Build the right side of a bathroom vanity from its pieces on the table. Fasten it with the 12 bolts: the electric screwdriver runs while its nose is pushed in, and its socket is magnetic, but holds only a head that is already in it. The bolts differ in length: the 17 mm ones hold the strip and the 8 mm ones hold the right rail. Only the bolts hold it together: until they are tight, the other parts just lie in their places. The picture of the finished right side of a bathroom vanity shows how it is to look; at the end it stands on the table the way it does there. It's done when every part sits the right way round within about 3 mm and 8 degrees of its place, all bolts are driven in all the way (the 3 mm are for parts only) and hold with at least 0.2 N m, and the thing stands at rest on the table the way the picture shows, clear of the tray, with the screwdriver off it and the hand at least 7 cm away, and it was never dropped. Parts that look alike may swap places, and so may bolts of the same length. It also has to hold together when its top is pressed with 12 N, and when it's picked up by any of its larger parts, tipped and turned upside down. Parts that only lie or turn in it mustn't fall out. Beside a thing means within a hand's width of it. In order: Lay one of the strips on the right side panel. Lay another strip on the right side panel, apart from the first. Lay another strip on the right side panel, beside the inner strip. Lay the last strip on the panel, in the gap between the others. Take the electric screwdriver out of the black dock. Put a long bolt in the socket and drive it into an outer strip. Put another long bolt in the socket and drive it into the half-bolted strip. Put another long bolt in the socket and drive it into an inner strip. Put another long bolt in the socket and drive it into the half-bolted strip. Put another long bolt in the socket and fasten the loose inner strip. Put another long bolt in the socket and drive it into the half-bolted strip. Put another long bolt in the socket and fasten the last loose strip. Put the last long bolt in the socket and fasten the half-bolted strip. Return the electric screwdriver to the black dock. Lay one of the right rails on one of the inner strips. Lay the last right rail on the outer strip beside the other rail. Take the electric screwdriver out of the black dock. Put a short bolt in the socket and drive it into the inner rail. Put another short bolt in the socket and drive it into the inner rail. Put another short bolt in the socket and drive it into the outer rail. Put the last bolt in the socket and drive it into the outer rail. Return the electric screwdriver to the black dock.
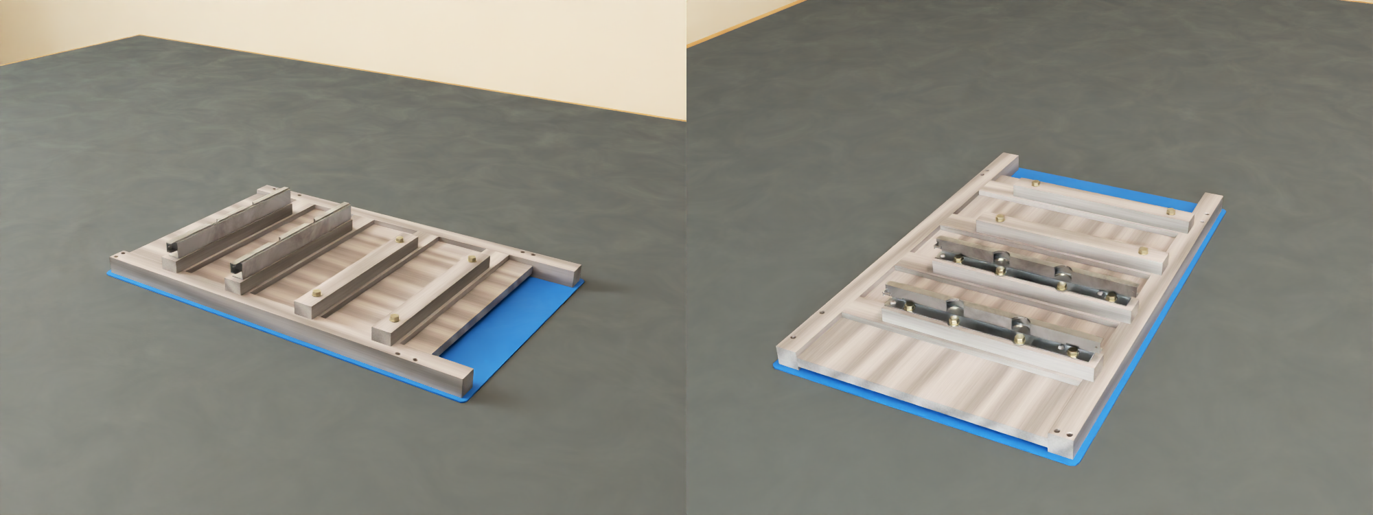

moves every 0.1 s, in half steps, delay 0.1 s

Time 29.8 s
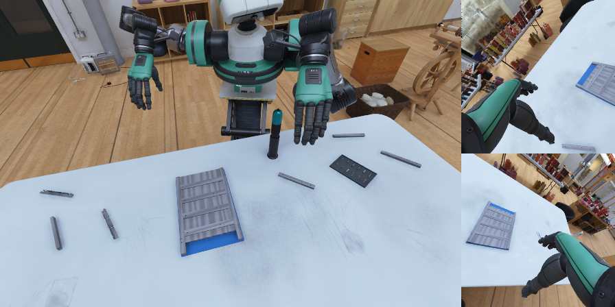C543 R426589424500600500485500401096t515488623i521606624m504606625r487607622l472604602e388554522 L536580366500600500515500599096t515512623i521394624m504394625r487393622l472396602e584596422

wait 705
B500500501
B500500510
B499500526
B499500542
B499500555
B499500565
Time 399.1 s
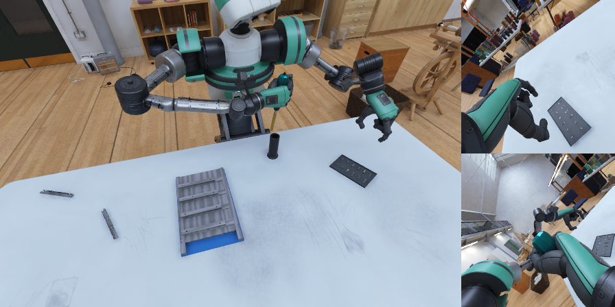C543 R542586437545497589589490455000t535564603i520537572m506536573r491531570l480529568e417580409 L611621399503600499450502587034t516486610i515417618m506456575r490459566l479461560e618616491

L525566488498464496500t501489499i502510496
L525564488498464496500t501490500i501510499
L526564489498464496500i501512500
Rt499510494l498509476 L528564490497464494500i501512500
L526564489497464494500t500498500i501510500
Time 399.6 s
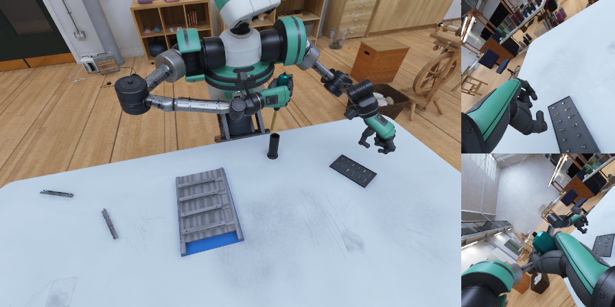C543 R543586438545497589589490455000t535564603i520537572m505536573r491531570l480529569e417580409 L617636396507600499427506569014t517472607i517431608m506456575r490459566l479461560e614622491

L525564488497464494500t500496500i501505500
L522562488497468497500t500494500i500503500
Rr499508476 L519562491497474497500t500499498i501505498m500500499l500500499
L511554494499484499500t501494495i502512494m500500497r500500497l500500497
Rt499511493i501508479 L504542498t502488492i504516490m500500497
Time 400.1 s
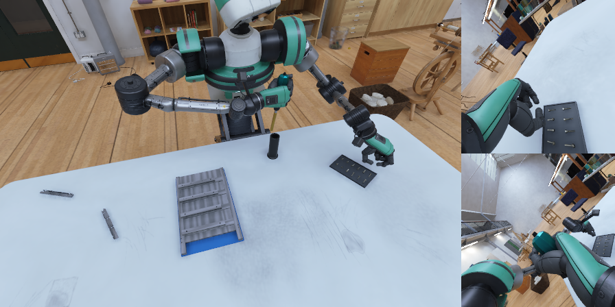C543 R543586437545497589589490455000t535563604i520537572m505536573r491531570l480529568e417580409 L624653393510600499410509543001t517465607i518442608m506457574r490459566l479461560e608628487

Rm500507478 L500522500i503512493m500500497r500500497
Lt501492497i501505498m500500497r500500497l500500498
Rt498511493 Lt499502502i498493504m500500502r500500502l500500502
Ri500508479 Lt499502503r500501503l500500502
Li499493503m500501503r500500504l500500503
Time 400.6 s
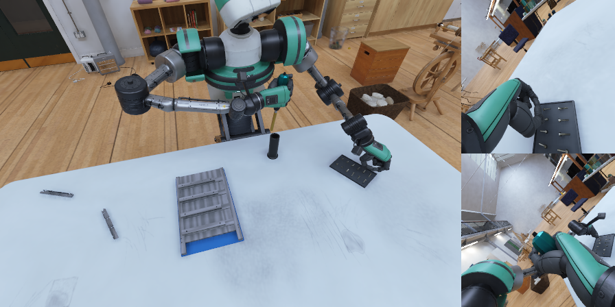C543 R542586438545497589589490455000t536563604i520537572m505536573r491531570l480529568e417580409 L625660392510599499408510539000t518461604i520450605m506457570r490459562l479461556e606630487

Lm500500502r500500502l500500502
hold
Lm500499501
Rt498511492
hold
hold
hold
hold
Rl499510476
hold
Rt498510494
hold
hold
Ri500508479l498509476
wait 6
L499506501500504500500
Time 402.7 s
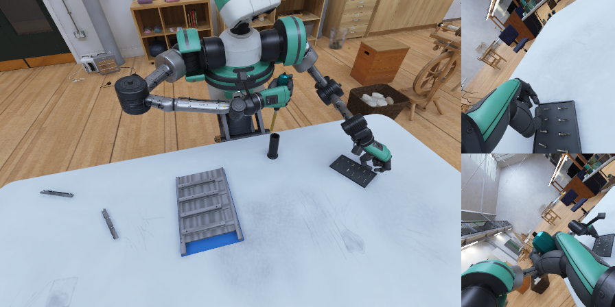C543 R543586438545497589589490455000t535564603i520537572m505536573r491531570l480529568e417580409 L625660392510599499408510539000t517463606i519442608m506456574r490460566l479461560e606630487

L497516500500510497500
L497524500500514497500
L499524499500512500500e506496514
L500520500
L500516500500502500500
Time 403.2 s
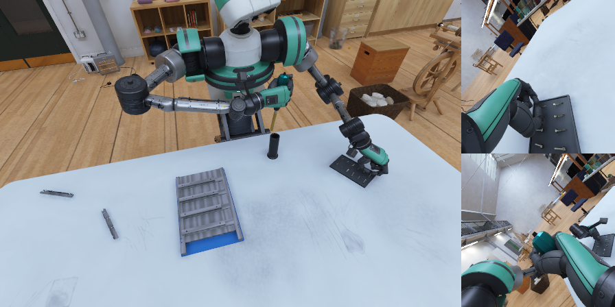C543 R543586438545497589589490455000t535564603i520537572m505536573r491531570l480529568e417580409 L625665392511599499412511546000t517463606i519442608m506456574r490460566l479461560e607629489

L499512501
hold
hold
hold
L500500500
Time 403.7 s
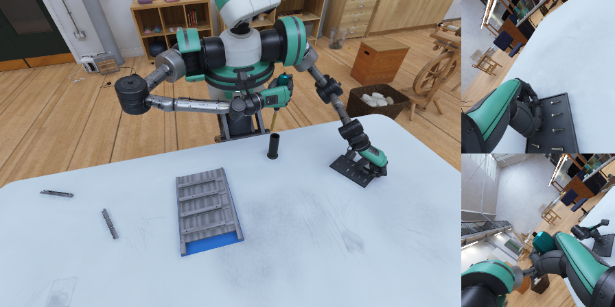C543 R543586438545497589589490455000t535564603i520537572m505536573r491531570l480529568e417580409 L625667392511599499412511547000t517463606i519442608m506456574r490460566l479461560e607630490

hold
hold
L499500501
L499502501
Rt499510494
Rl499510476 L500502500
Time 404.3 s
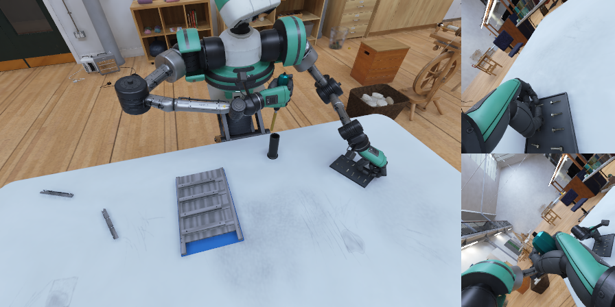C543 R543586438545497589589490455000t535564603i520537572m505536573r491531570l480529568e417580409 L625668392511599499412511547000t517463606i519442608m506456574r490460566l479461560e607630490

L500502500
hold
L499502501
L497504503
Rt498511493l498509476 L494504503
hold
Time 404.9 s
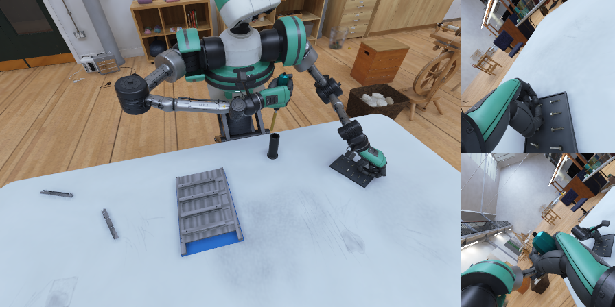C543 R542586438545497589589490455000t536563604i520537572m505536573r491531570l480529569e417580409 L625668392511599498412511547000t517463606i519443608m506456574r490460566l479461560e607630490

L496502502
L497502503t500497500i500504500
L497504503i500505500
Lt500497501
Lt500497501i500504500
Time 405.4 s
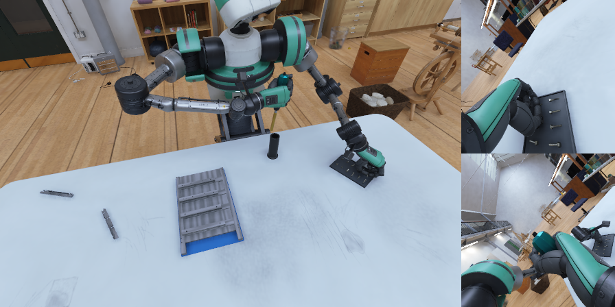C543 R542586438545497589589490455000t535563604i520537572m505536573r491531570l480529568e417580409 L624668393511599499412511547000t517460606i519445608m506456574r490460566l479461560e607630491

Lt500501500i500501500
L500506500t501499498i501503498m500500497r500500498l500500498
Rt499511492 Lr500500497
L499504501t501497499i501504499m500500497l501500497
Li500503499m500500497r500500497
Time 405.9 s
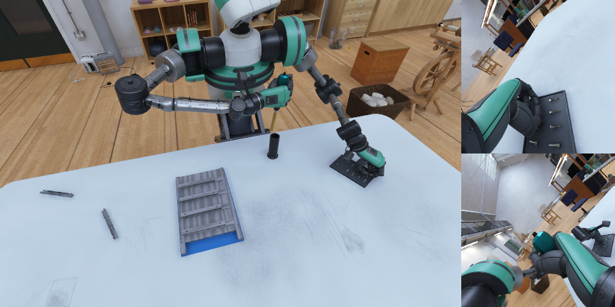C543 R542586438545497589589490455000t536564603i520537572m505536573r491531570l480529568e417580409 L624668393512599498412511547000t518460605i519447607m506456572r490460564l479461558e606630490

Lm500500497r500500497l501500498
Lm500500497l500500498
Lm500500497r500500497l500500498
Lm500500497l500500498
Rt498510494 Lm500500497r500499498l500499498e428560498
Ri499508479e501490499 Lm500499498
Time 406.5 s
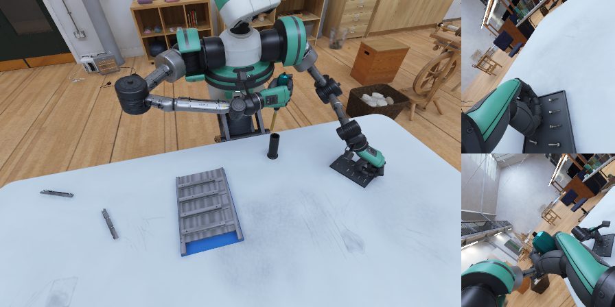C543 R542586438545497589589490455000t536564603i520537572m505536573r491531570l480529568e417580409 L624668393511599498412511547000t518460605i519447607m507456567r490460560l479461554e606630491

L502504504500500500500l500499499
Lr499499499l500499499
Ri500508479l499510476
R501498501 Lr500499499
Lr500499499
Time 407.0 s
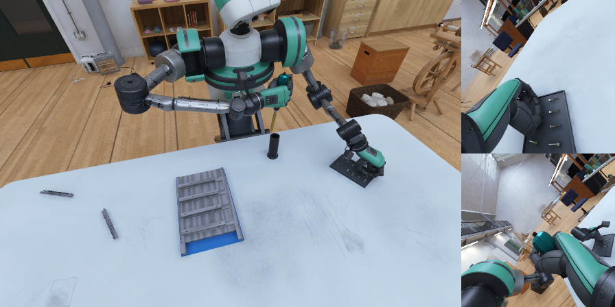C543 R542586438545497589589490455000t535564603i519537572m505536573r491531570l480529568e417579409 L624668393511599498413511547000t518460606i519447607m507455565r490459558l479459553e598638490

hold
hold
Rl498509476
hold
hold
hold
hold
hold
hold
Ri501508479 Lt500497499
hold
hold
hold
hold
hold
hold
Ri500508479
Rl499510476
hold
hold
hold
hold
Rl498509476
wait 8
Rr500508476
hold
hold
hold
R501498499r499508476 L501500501t500498499
R505498491499502501500 L500488500
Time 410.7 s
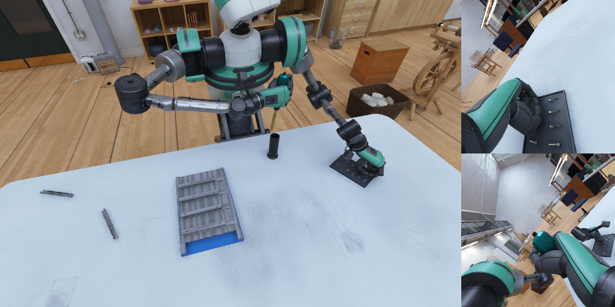C543 R542586438545497589589490455000t535564603i520536572m505536573r491531570l480529568e417579409 L624668393511599498413511547000t518459606i519447607m507455565r490458557l479459552e598638490

R511498483500506503500 L500474500m500500501r500500501
R512498476501508501500 L500458500l500500501
R513498468503510503500l499510476 L497452500500502497500m500501502r500500502
R514496461503512503500 L488454495501510493500l500501501
R520496455503514503500 L481462491502518486500
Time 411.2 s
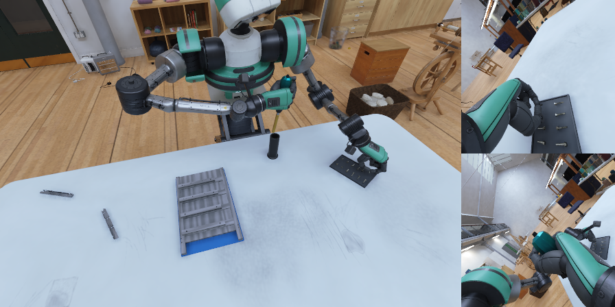C543 R545586432549495587586491450000t535564603i520536572m505536573r491531570l480529568e418579409 L623661393512599498413512548000t518460606i519447608m507456566r490458558l478459553e599637489

R522498455504514501500 L476476488502524480500
R521498457506514503500 L474488487501528479500r500501500
R520498455504514504500l498510476 L471492487499532477500
R518498454504514504500 L471490487499532477500
R519498453503514503500 L470492486499532477500
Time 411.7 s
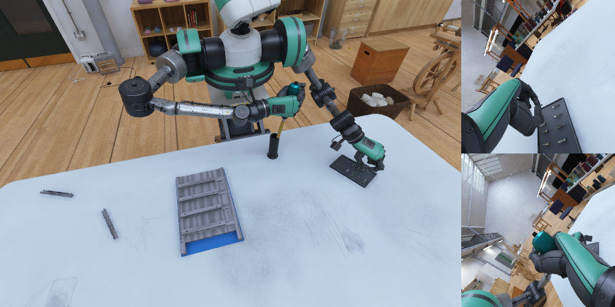C543 R551586420559492580580496440000t535564603i520536572m505536573r491531570l480529568e420581408 L618655389528596495428524565000t518460606i519447608m507456566r490459559l478460554e601635491

R521496451504514501500 L471492484499530477500
R521494451506514503500 L471494487502530477500
R521496451504514504500t498510494 L473492488502532477500
R521496454504516504500 L473492488499532477500
R522496455503516503500 L473494488499532477500e520482511
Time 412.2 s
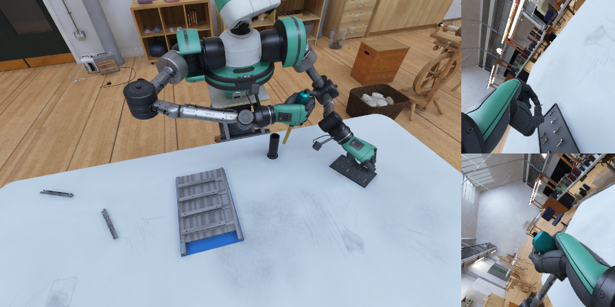C543 R556585407569489572572500431000t535563603i520536572m505536573r491531570l480529568e424582406 L611653385544588485456536582000t518460606i519447608m507456566r490459559l478460553e605632494

R522498455506514503500 L471492487501530479500i500502499
R522496452506514503500 L475492485501530479500
R522496452504514504500 L474494487501532479500
R522494452504514504500t498511493 L474494490499532477500
R522494452504514504500 L474492490499532477500
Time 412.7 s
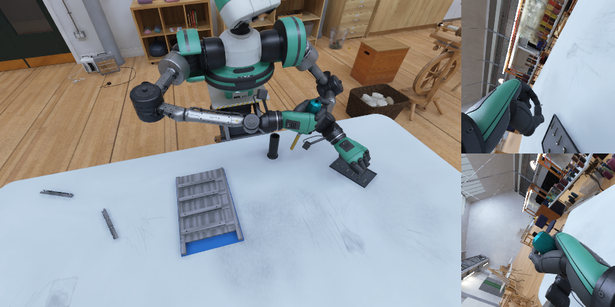C543 R562585394577487562563505423000t535563603i520536572m505536572r491531570l480529568e429584405 L605651381555578472488541590000t518460606i519447608m507456566r490459559l478460553e609628496

R521494454504516504500 L474492487499532477500
R521496454506516503500 L474492487501530476500
R521496454506514503500 L474492487502530477500
R522496455503514503500l498509476 L476492488501532479500
R521494457503516503500 L477490490501532479500
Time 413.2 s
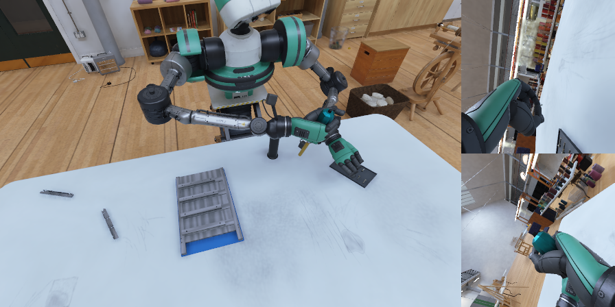C543 R568584381584486552553510416000t535563603i520536572m505535572r491531570l480529568e435585403 L598649377561566456522540589000t518460606i519447608m507456566r490459559l478460553e613624497

R521496457506516503500 L477492490501532479500
R522494455506514503500 L477492487499530477500
R522494455504514504500 L477492487499532477500t500498499
R522492455504514504500 L477490487501532476500
R521494454507516504500 L476490488502532477500
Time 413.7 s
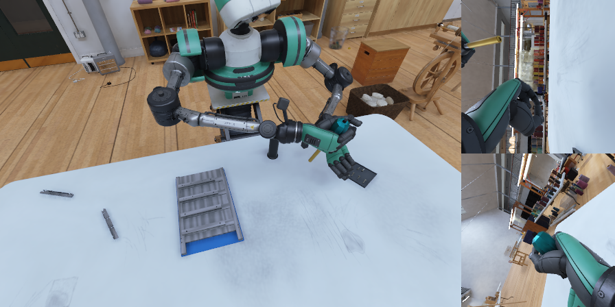C543 R574583370590485541543514411000t535563603i520536572m505535572r491531570l480529568e443587403 L592647373559555441550533580000t517460606i519447608m507456566r490459559l478460553e617619496

R521494454506516503500 L476490488501530479500
R521498454504514504500 L477490487501532479500
R521496454504514504500 L477492487501532479500
R521494454504516504500m500508478r498508477 L477494487501532479500
R522496455507516504500l498510476 L477494490501530479500
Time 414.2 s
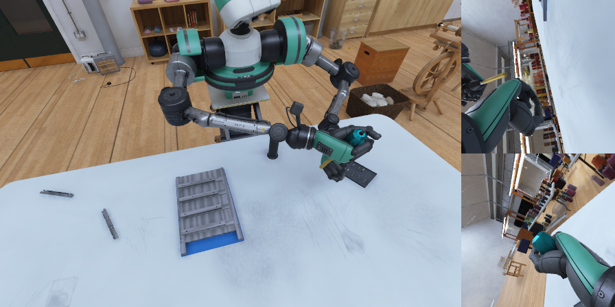C543 R580582356595485528531520407000t535563603i520536572m505535572r491531570l480528568e452587402 L585644369549543424578517560000t517460606i519447608m507456566r490459559l478460553e621613493

R524496457507514504500 L478490488501530476500
R523496458506514503500t498511492 L477490487501532476500
R520498458504514504500 L477492487501532479500
R517502464504514504500 L477492487502532480500
R515510478503510503500r499509477l499510476 L478490488501530479500
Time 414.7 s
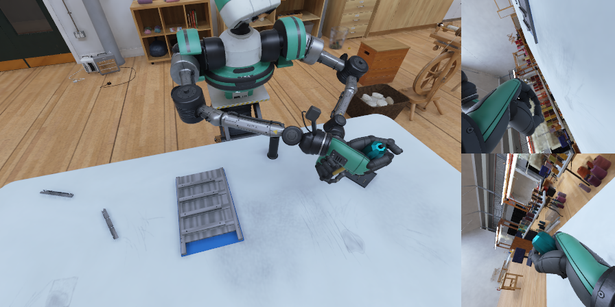C543 R585582345597485516520525405000t535564603i520536572m505535572r491531570l480528568e463585403 L579642365536535413592500538000t517460606i519447608m507456566r490459559l478460553e624604487

R510524495503506503500 L484486488501526482500
R505526507 L490480488502516489500
R500524511t499510494 L495476487
R500518511 L495484493501502499500
R500510511
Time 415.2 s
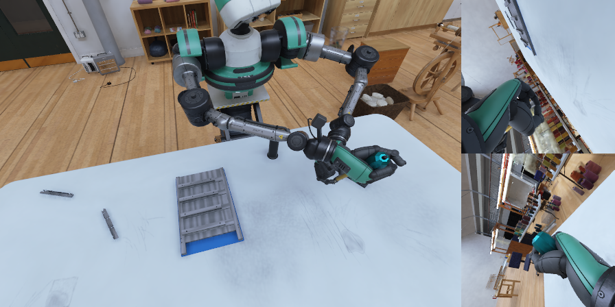C543 R588587341598486510514527405000t535564602i520536572m506535572r491531570l480528568e467591405 L575638361522531408597486519000t517460606i519447608m507456566r490459559l478460553e626591480

hold
R500500503r499509477
Rl498510477
R499498501501500501500i501508479
hold
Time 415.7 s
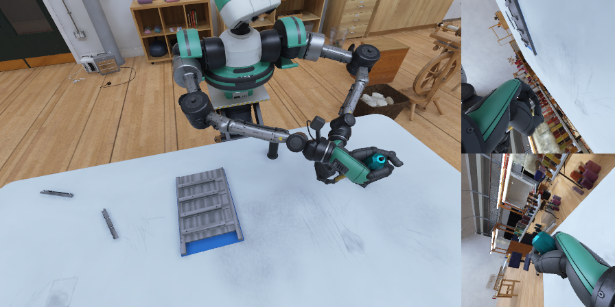C543 R588589342598486510514528405000t536564603i520536572m506535572r491531570l480528568e467594406 L574637361522532408597486518000t517460606i519447608m507456566r490459559l478460553e626590479

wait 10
Rm499508478
hold
hold
Rt498510494
hold
hold
Rm500508478
hold
Rr500509477
hold
hold
hold
Rt498511493
Rr499509477
hold
Ri500508479
hold
hold
hold
Rl499510476
hold
hold
Rr498509477
hold
hold
Rl498510477
hold
hold
hold
Rr499509477
hold
Lt501495497i501504498
Lt501494497i501505498m500499498r500499498l500499499
L500496503
Rt498511492 L499494501500500503500m500499498r500499498l500499498
L499490501500498506500i501506497m500499498r500499498
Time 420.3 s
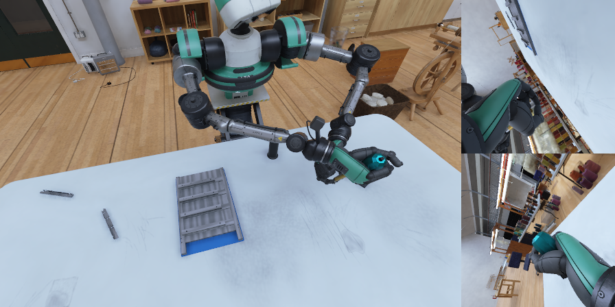C543 R588590342598486510514528405000t535563603i520536572m505535572r491530570l480528568e467593406 L574637361522532408597486518000t517459606i519447608m507456566r490458558l478459553e626590479

L499490501502498507500
L497490503503498506500
L496490502502498504500
Rt498510494 L497492500502498504500
L500494500
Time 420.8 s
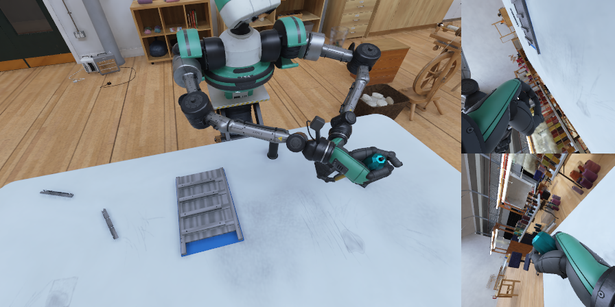C543 R588589342598486510514528405000t535564602i520536572m505535572r491530570l480528568e467593406 L574635361521534409598490519000t517459606i519448608m507455563r490457556l478459551e626589479

hold
L501496499
Ri501508479 L500496497
Rr500509477 L497496497
L497498497
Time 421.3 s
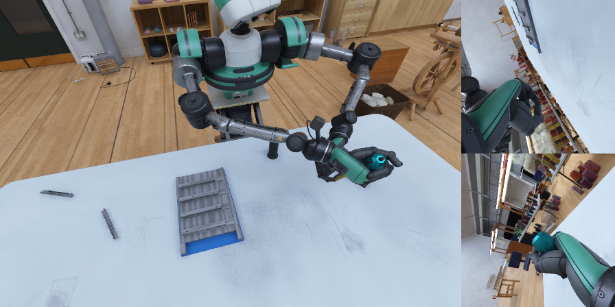C543 R588589342599486510514528405000t535564603i520536572m505535572r491530570l480528568e467593406 L574634361522535409598491520000t517459606i519448608m507455563r490457556l478459551e626589479

hold
L500496497t501494496
hold
L499496499504496498500
Rr499509477 L499498499511488497500
